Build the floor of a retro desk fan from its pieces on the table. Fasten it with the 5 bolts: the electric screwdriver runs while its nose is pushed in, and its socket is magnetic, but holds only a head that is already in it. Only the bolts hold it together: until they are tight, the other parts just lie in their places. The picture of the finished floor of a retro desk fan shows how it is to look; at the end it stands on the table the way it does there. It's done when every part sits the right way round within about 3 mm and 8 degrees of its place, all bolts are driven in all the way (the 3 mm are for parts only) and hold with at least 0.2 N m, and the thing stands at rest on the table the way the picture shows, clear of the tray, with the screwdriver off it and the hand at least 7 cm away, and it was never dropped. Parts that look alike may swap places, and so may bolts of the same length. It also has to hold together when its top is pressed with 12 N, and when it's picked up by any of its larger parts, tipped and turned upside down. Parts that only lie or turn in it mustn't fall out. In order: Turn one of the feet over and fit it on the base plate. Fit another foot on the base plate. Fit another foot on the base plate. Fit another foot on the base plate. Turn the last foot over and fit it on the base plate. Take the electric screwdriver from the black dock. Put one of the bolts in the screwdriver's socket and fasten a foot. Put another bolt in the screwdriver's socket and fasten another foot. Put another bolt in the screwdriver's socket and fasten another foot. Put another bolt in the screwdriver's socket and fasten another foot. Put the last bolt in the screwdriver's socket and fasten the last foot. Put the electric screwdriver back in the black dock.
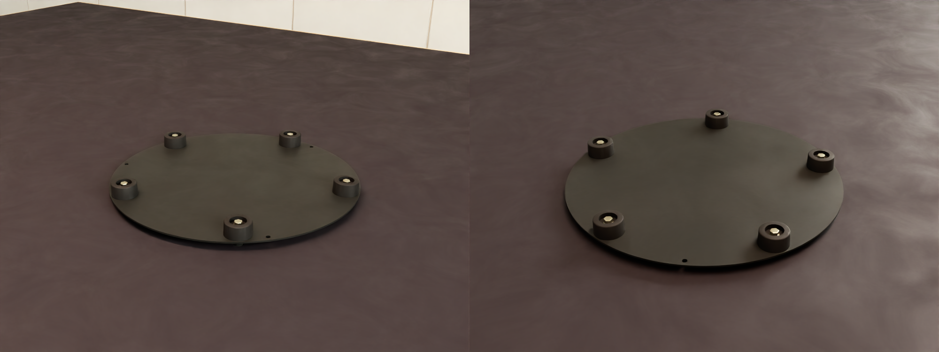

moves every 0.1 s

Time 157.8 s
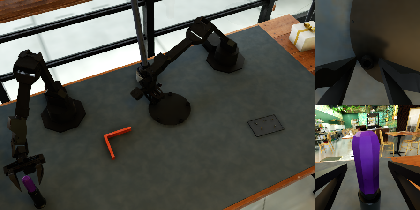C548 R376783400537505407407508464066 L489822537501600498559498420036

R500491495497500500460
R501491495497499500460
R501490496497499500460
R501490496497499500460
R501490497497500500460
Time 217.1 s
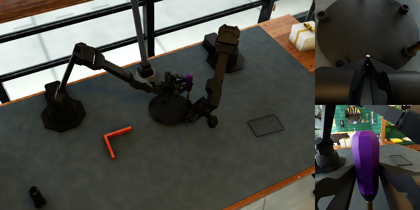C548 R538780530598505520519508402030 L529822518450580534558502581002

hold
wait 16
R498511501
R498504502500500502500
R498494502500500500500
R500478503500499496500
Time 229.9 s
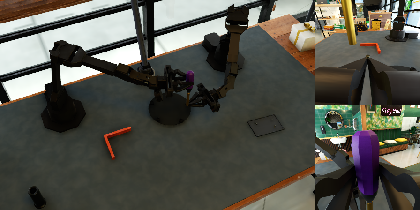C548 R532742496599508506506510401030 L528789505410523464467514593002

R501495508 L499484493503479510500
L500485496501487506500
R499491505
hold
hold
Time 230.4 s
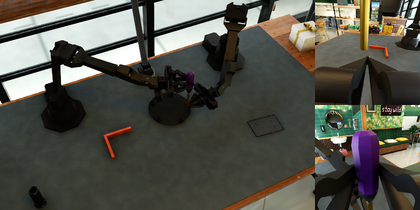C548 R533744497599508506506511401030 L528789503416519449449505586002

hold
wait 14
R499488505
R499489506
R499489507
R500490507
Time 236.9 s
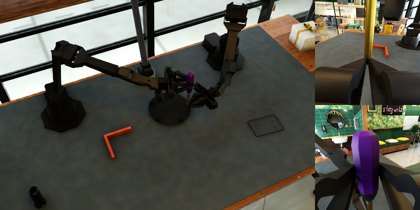C548 R534747499600507507506511401030 L529790504417520449449505586006

R499489502
R499487503 L499483500
R499485503500500497500 L502484501496501501500
R499484503 L508484504496501500500
R499482504500499496500 L515483506495501499500
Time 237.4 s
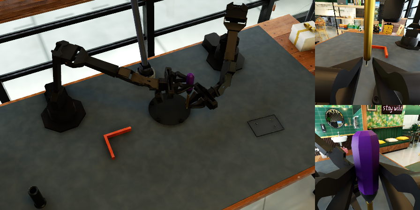C548 R534748499599508506505511401030 L529790504416520449449505586016

R496475506499498494500 L529483507492501496500
R493468509499498493500 L540483507487503491500
R491468513499497492500 L552483503480506484500
R489471519499496493500 L560484498474509477500
R486475528499494493500 L565491495471512471500
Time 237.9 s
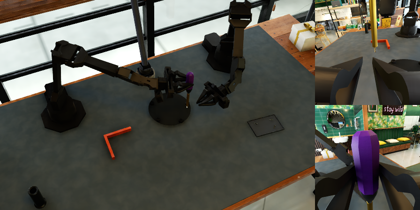C548 R533747499599507507506510401030 L541789506416524451455521587016

R484480536499492493500 L567497492469515467503
R482484542500491493500 L567499491469518465500
R481486545500491493500 L567500491470520464497
R480487546501491493500 L566502491473521463500
R481489545501491494500 L566503491475523462500
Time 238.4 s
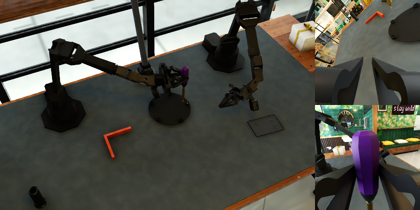C548 R529751514598506517517509402030 L569792504422545458500569573014

R481490544501491494500 L564504491477525462500
R481493543500492494500 L564505491478526462500
R483500542500492495500 L563506491481528462500
R485509541501492496500 L563507491483529462500
R486511540501492497500 L562508492486531462500
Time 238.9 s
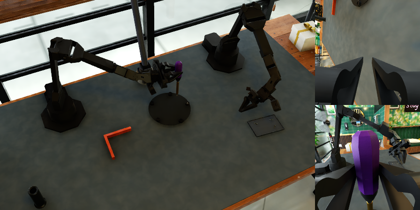C548 R524759530596505528527509404030 L592797502438571468559570540014

R487512540501493497500 L562510492489532462500
R489514537501494498500 L563512493493533463500
R490513535501494497500 L563513493495533463500
R492511528 L561515493499535464500
R494510521501497497500 L559516492501536465500
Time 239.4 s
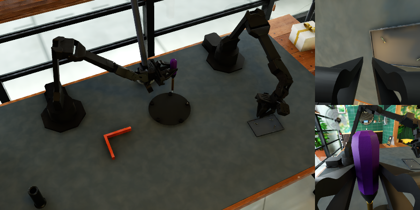C548 R520767542594505535534508406030 L613805500464591482593537501014

R496507513 L554518491504534468500
R497505508 L548518491505530471500
R498501505501500497500 L537517491504524477500
R499499505 L526516491503518483500
R499496505 L515513493501511490500
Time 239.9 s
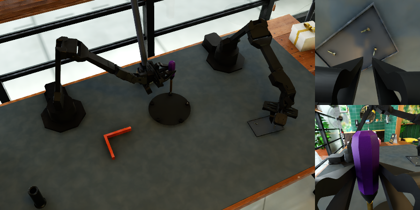C548 R518774546593506536535509407030 L633816499498600498592501461014

R499494505 L507511496501506495500
L502505497
hold
hold
hold
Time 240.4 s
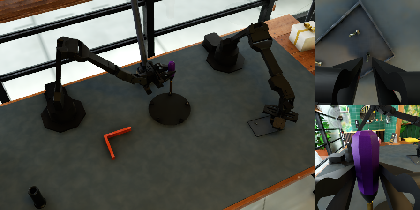C548 R518775547593506536535509407030 L635821499502600500590498457014

hold
L498495497
hold
hold
hold
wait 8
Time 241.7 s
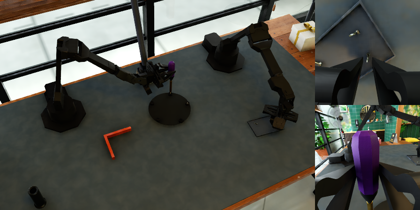C548 R518775547593506536535509407030 L635821499502600500590498457014

hold
hold
hold
hold
hold
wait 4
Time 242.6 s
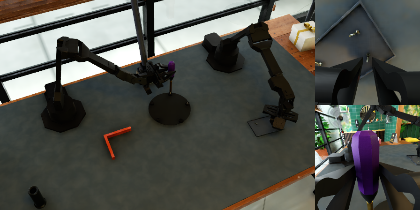C548 R518775547593506536535509407030 L635821499502600500590498457014

hold
hold
hold
hold
hold
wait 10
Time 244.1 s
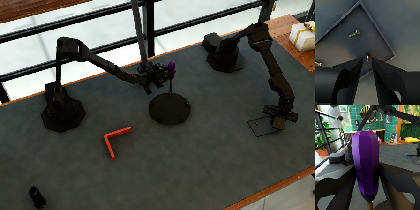C548 R518775547593506536535509407030 L635821499502600500590498457014

hold
hold
hold
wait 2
R500490503 L499495496
R499492504 L499497496
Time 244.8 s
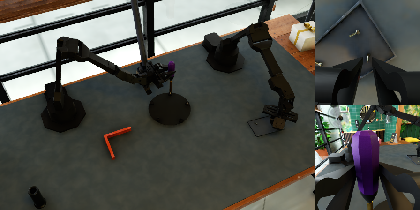C548 R518775547593506536535509407030 L635821499502600500590498457014

R499493504 L499499496
R499494504 L499500496
R499493504 L499499496
R498493503 L499499497499501499486
hold
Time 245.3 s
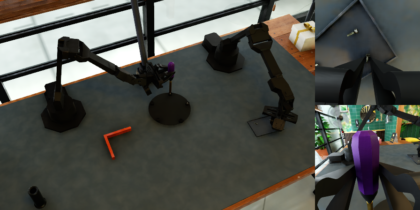C548 R518777547593506536535509407030 L635823499502600500590498457005

R497492504
hold
hold
hold
hold
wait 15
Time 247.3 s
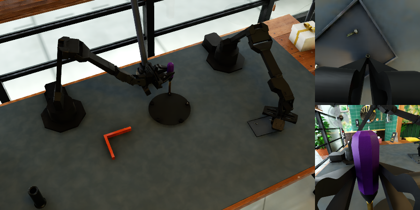C548 R517778547593506536535509407030 L635823499502600500590498457002

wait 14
R500489503
R500490503
R500492503
R500493503
R500494503
R500493503
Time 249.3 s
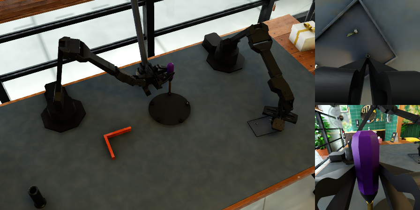C548 R517778547593505536535509407030 L635823499502600500590498456002

R500494503
hold
hold
hold
hold
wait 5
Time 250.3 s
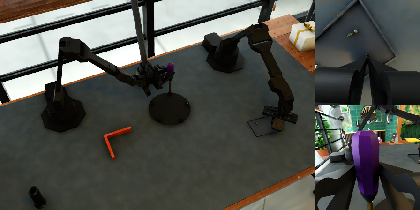C548 R517778547593505536535509407030 L635823499502600500590498456002

hold
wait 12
R500494502 L499489496497500500500
R499496502500500499500 L500476493496500499500
R499500502 L496467493495498499500
R498505502499500501500 L488461498495494501500
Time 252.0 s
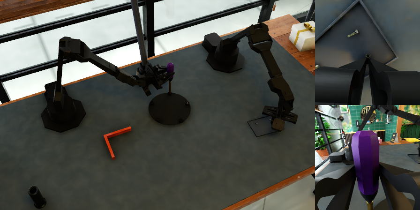C548 R517778547593504535535509407030 L635823499502600501590499457002

R497509503498499502500 L476456501493488503500
R497512502498499503500 L461458507493482507500
R497513502 L447464513493475510500
R497513502 L435469517493470513500
L428472519494466515500
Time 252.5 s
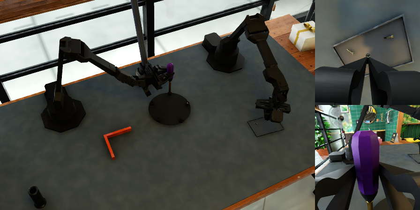C548 R517779547593505536535508407030 L621813504492600497598507484002

L425475521495464516500
R497512501 L424478521497464517500
L423480522498464518500
R497512501 L423482522500464518500
L424484522502464519500
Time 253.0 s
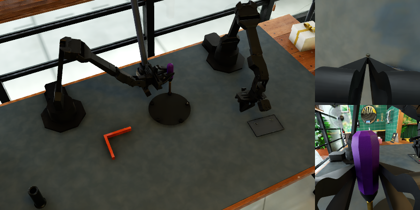C548 R517779548593505536535508407030 L596810513476596489591527530002

R497512501 L424486522505465519500
L425489523507466519500
R497512501 L425491523509466519500
L425492523511467519500
R497512501 L426495522513468518500
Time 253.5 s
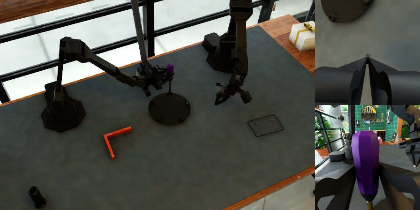C548 R517780548593505536536508407030 L567809523459590485556538574002

L427500523516468517500
R497512501 L428503523518469516500
L428503523519470516500
R497512501 L430503521518472515500
L434506516516475513500
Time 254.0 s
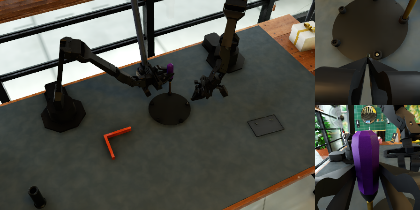C548 R517780548593505536536508407030 L539811532447583486509522597002

R497512501 L442509510513480511500
L453513505510486508500
L466516501506491505500
R497512501 L477514497
L486512498500498501500
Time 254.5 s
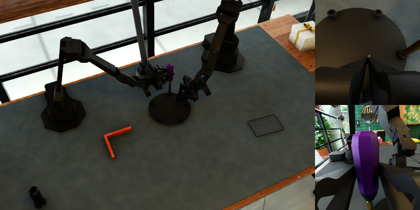C548 R517780548593505536536508407030 L520818538441580488486504599002

L494510501500500500500
R497512501 L498508503500500500500
L499506504501500500500
R497512501 L500507505
L501507505501501499500
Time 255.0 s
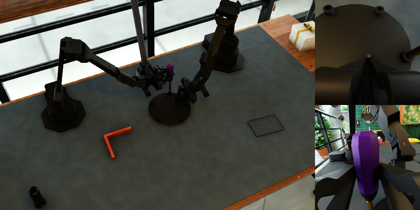C548 R517780548593505536536508407030 L519822538441580487484503599002

hold
R497512501 L501508506
hold
hold
R497512501
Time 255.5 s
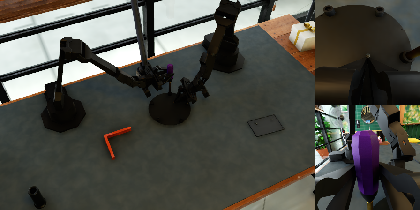C548 R517780548593505536535508407030 L519822538441580487484504599002

hold
R497512501
hold
R497512501
hold
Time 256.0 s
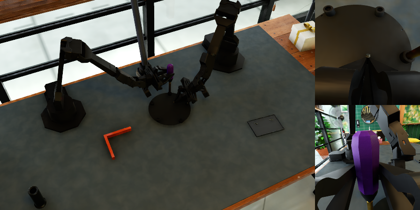C548 R517780548593505536535508407030 L519822538441580487484504599002

R497512501
hold
R497512501
hold
hold
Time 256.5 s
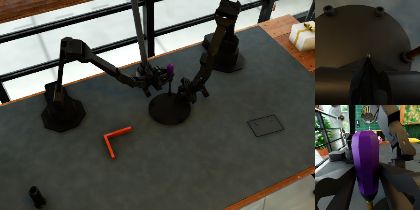C548 R517781548593505536535508407030 L519822538441580487483504599002

hold
hold
hold
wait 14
R497506502499500502500
R497499502499499501500
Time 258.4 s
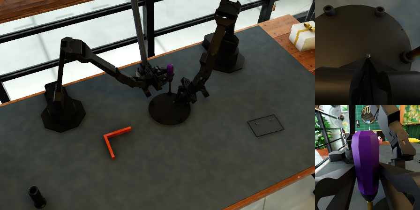C548 R517781547593504536535508407030 L519822538441579487483504599002

R499487503500499498500
R501473503501499494500
R503464503502499493500
R503455503502499491500
R502447503
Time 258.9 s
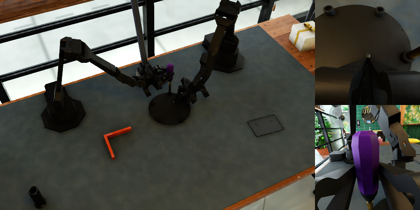C548 R517780548593505537536507407030 L519822538441579487483504599002

R500439503502499491500
R500442502502499492500
R499451502501499494500
R499459502
hold
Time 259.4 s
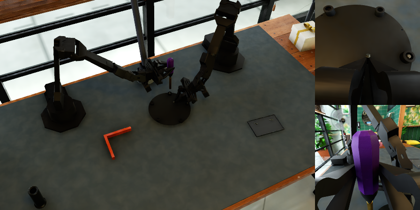C548 R517771548593503537537508407030 L519822538441579487483504599002

hold
hold
hold
R501469501502500493500
hold
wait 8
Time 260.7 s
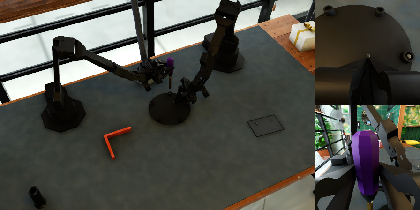C548 R517770548593504537537507407030 L519822538441579487483504599002

hold
hold
hold
hold
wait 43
R498472496502500494500 L501504505
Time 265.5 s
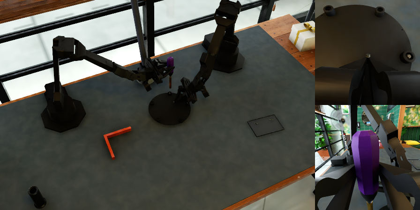C548 R517770548593504537537507407030 L519822538441579487483504599002

R496471489502501495500 L500499503500501499500
R495462478502502495500 L502492502499501500500
R495451466502504495500 L504484500499500501500
R495442455502505495500 L507474497498499503500
R495436448501506495500 L510464493498498505500
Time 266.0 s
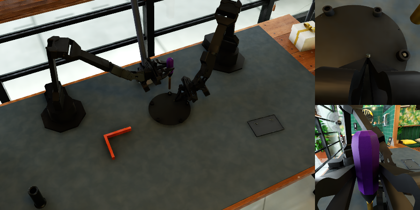C548 R515762539594504534534511407030 L520819539441580488484503599002

R499433444500507495500 L512456484496497508500
R503431443499509495500 L512453477496496511500
R511436442498510497500 L510456470496496515500
R518444442498510498500 L508459463496495518500
R524448442497511498500 L507461459496495521500
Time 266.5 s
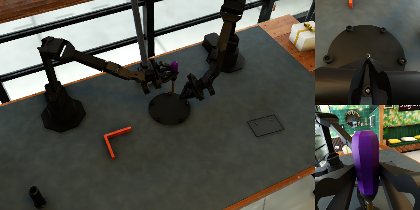C548 R518749519597507524523513404030 L524809532432571485480501598002

R529451442497511498500 L507464457495495522500
R531460446497511498500 L506466457494495523500
R529465452497510496500 L506465456493495524500
R524473465497508495500 L506464456491494525500
R519481480498506495500 L508464455489494525500
